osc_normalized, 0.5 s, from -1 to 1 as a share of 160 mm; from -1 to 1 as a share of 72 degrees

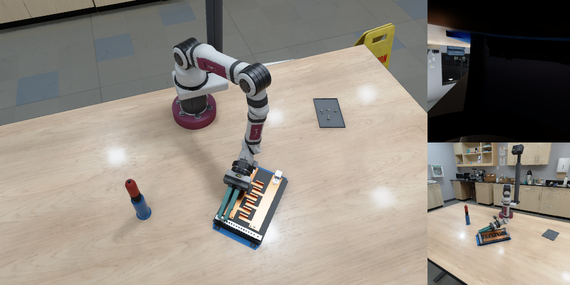R 460 -28 42, 74 -63 -23, 65 76 0, 8. Camera 839 -153 972, -57 15 -81, 29 96 -2

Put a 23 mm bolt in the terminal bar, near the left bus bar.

[0.002, 0.000, -0.002, -0.002, -0.003, -0.001, 0.42]
